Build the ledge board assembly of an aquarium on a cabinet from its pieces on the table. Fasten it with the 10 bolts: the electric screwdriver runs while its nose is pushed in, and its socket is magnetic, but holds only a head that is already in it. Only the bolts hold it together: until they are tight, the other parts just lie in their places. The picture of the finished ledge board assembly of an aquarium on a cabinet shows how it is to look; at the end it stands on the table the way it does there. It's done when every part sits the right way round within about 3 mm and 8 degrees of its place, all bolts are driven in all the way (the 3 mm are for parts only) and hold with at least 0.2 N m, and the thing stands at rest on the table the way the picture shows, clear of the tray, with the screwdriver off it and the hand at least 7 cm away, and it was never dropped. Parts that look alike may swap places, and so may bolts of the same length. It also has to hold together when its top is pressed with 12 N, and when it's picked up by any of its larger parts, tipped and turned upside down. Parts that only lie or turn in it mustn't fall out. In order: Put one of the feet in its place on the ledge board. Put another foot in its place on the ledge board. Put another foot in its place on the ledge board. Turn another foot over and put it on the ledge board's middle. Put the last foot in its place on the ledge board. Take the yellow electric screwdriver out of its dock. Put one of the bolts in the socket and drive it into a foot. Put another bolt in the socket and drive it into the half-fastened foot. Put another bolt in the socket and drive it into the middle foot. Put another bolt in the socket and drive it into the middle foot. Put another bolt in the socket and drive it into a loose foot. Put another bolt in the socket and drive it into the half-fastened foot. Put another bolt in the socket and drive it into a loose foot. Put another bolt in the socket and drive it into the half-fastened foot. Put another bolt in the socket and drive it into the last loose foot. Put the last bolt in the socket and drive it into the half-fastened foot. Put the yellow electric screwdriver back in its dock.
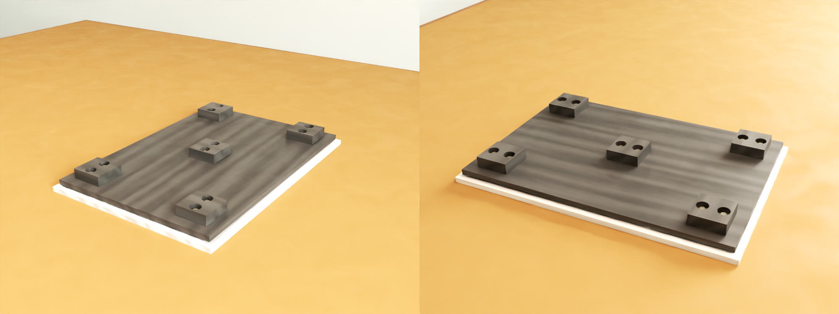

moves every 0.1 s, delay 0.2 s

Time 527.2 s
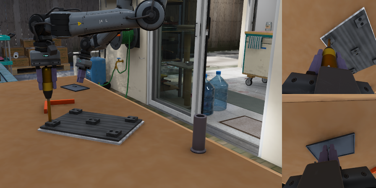C515 R412591662478596481565500424007e479499616 L417559500501600499592500539035e506497499

hold
hold
hold
hold
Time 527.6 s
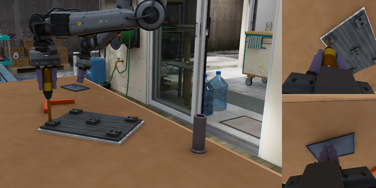C515 R412591662478596481565500424007e479499616 L417559500501600499592500539035e506497499

hold
hold
hold
hold
hold
